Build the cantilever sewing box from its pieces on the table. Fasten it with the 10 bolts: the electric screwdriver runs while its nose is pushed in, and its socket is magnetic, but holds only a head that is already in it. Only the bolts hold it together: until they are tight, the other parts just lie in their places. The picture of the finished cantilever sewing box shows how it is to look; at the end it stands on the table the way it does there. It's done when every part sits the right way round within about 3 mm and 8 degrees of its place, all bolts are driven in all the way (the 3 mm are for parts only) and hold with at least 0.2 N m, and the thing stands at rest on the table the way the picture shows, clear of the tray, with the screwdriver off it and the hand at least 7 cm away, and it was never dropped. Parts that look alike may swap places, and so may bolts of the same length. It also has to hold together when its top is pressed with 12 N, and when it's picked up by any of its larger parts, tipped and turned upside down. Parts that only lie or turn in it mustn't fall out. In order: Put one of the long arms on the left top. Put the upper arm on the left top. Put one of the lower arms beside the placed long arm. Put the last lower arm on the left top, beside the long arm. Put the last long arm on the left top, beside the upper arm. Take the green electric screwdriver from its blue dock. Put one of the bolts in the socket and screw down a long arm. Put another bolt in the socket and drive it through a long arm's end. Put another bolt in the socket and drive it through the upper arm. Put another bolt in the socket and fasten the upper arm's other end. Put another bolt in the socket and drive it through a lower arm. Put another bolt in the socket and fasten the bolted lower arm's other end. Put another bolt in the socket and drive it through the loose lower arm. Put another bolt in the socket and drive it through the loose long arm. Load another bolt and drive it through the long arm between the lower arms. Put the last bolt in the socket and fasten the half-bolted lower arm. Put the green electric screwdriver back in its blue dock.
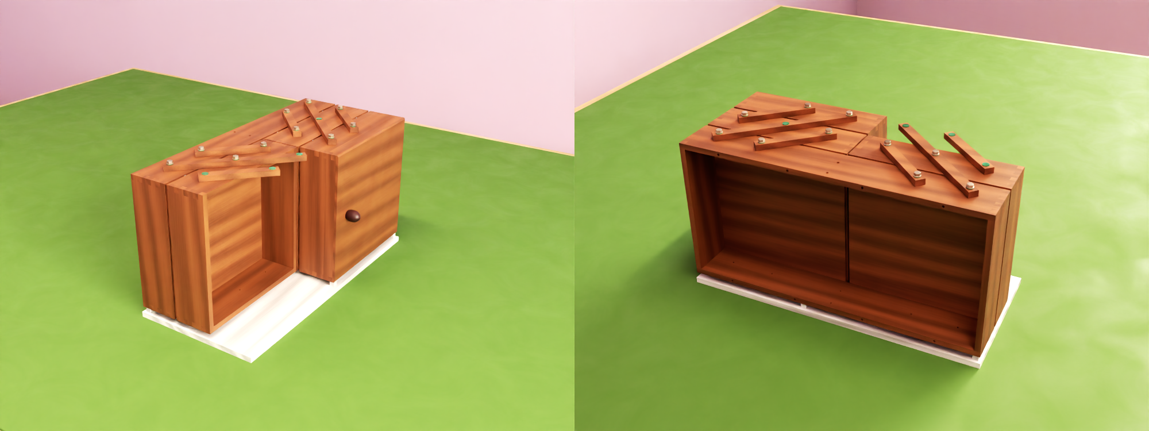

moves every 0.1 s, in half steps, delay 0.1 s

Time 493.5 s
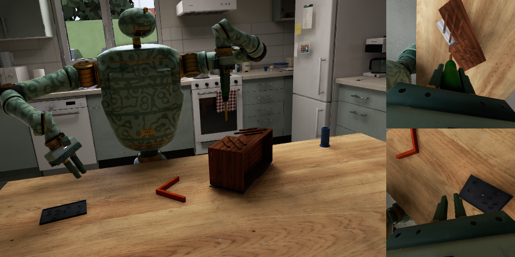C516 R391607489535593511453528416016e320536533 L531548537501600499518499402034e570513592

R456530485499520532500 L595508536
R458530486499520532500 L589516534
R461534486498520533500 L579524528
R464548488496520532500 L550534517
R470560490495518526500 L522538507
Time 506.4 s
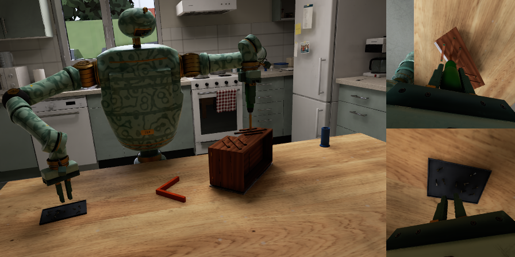C516 R377627484498600504427501432016e328541526 L554563545502600499518499402034e573522614

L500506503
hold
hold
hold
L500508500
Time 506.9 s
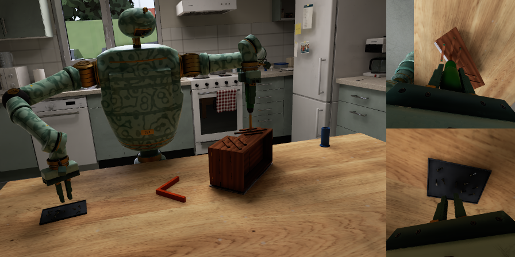C516 R377627484498600504427501432016e328541526 L554563545502600499518498402034e573522614

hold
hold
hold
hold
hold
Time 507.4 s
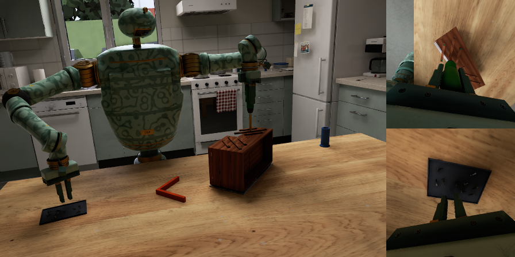C516 R377627484498600504427501432016e328541526 L554563545502600499518499402034e573522614

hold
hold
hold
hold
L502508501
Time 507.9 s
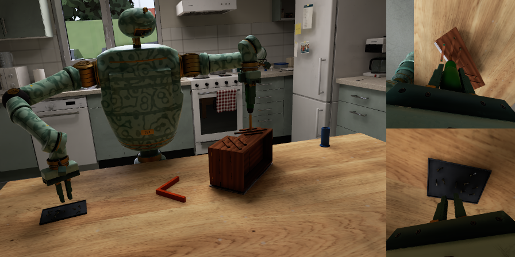C516 R377627484498600504427501432016e328541526 L554563545502600499518499402034e573522614

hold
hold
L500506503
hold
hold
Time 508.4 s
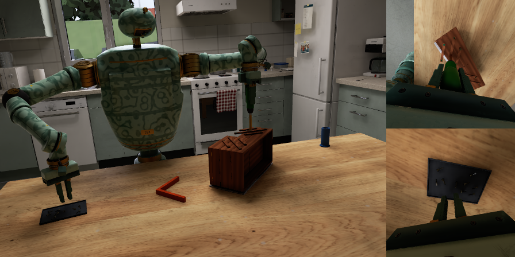C516 R377627484498600504427501432016e328541526 L554563545502600499518499402034e573522614

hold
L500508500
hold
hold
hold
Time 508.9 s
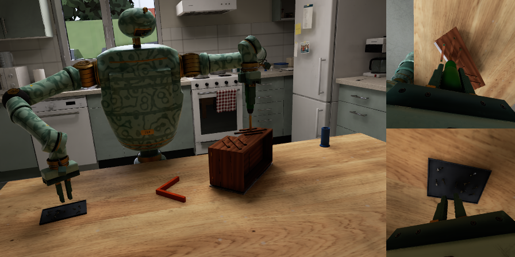C516 R377627484498600504427501432016e328541526 L554563545502600499518499402034e573522614

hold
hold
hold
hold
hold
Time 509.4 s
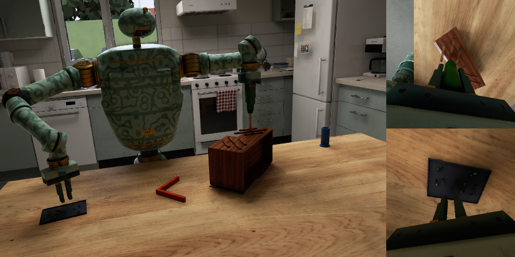C516 R377627484498600504427501432016e328541526 L554563545502600499518499402034e573522614

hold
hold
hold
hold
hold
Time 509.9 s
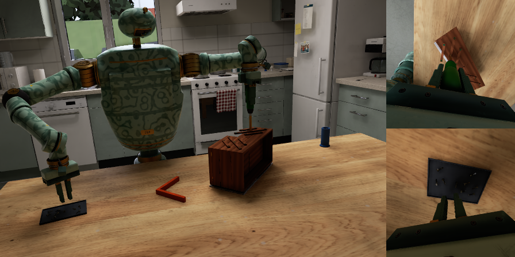C516 R377627484498600504427501432016e328541526 L554564545502600499519499402034e573522614

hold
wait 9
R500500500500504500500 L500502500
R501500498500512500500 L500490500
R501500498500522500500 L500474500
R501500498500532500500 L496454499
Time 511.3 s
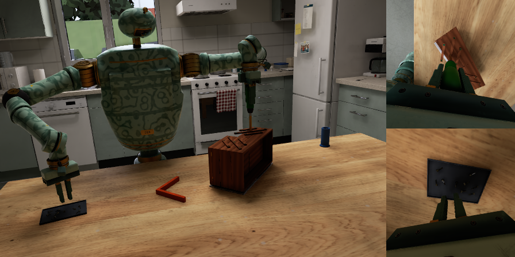C516 R377627484499600504425501434016e328541527 L554563545502600499518499402034e573522614

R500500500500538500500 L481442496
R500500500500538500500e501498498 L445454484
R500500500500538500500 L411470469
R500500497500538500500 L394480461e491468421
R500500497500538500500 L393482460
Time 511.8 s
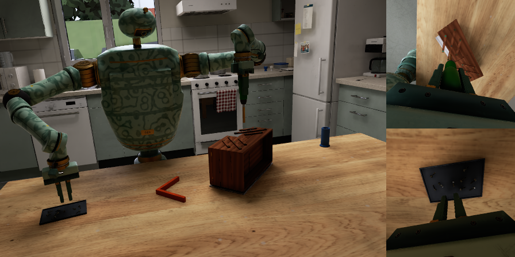C516 R377627484500600504408501461016e328541526 L544552542502600499518499402034e573518605

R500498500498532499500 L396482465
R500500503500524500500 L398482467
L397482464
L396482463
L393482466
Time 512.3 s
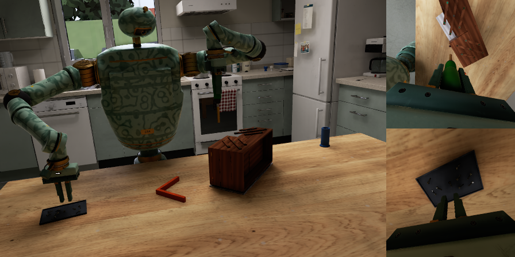C516 R377627483501600504401501485016e328542527 L517548532502600500518499402034e566511581

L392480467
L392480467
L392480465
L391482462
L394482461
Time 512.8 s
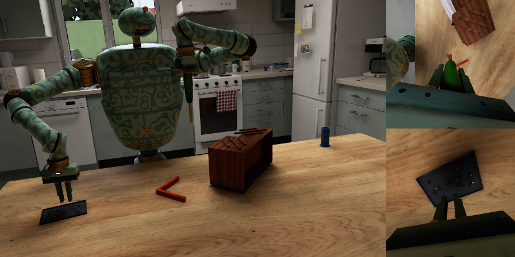C516 R377627483501600504401501485016e328542527 L490544523502600500518499402034e550506558

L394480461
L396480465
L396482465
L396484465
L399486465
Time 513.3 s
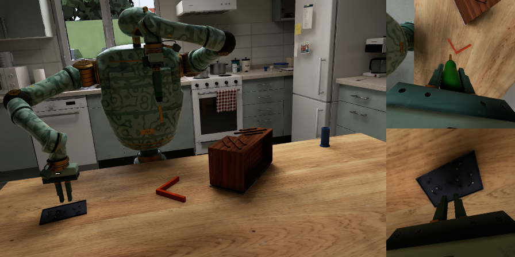C516 R377627483501600504401501485016e328542527 L463539513502600500518500402034e526501542

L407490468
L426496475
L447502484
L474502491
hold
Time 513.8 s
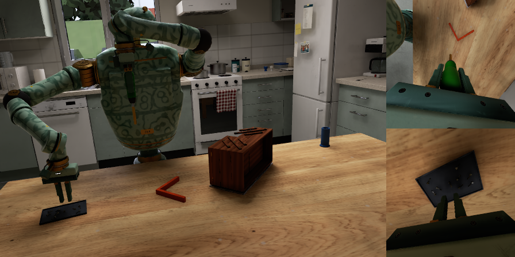C516 R377627483501600504401501485016e328542527 L442538506502600500518499402034e505498537

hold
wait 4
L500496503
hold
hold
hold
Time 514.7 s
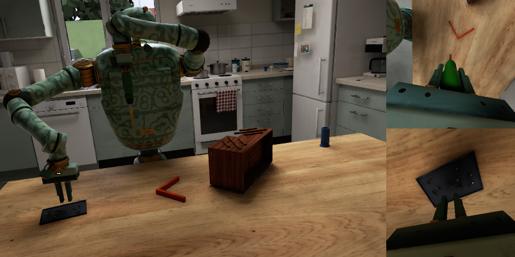C516 R377627483501600504401501485016e328542527 L441538506502600499518499402034e504498537

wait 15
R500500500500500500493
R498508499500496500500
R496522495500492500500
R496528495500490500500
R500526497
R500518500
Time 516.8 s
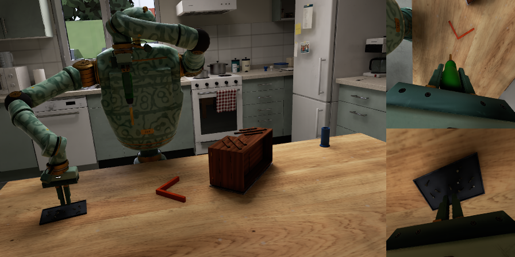C516 R377631482500600504402501480008e330544526 L441538506502600499518499402034e504498537

R500512500
R498506499
hold
hold
R499502502500500500492
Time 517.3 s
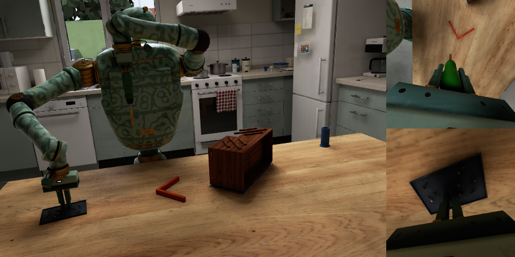C516 R377634482501600504402501479008e331545526 L441538506502600499518499402034e504498537

hold
hold
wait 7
R499500502500500500514
R499500502500500500511
hold
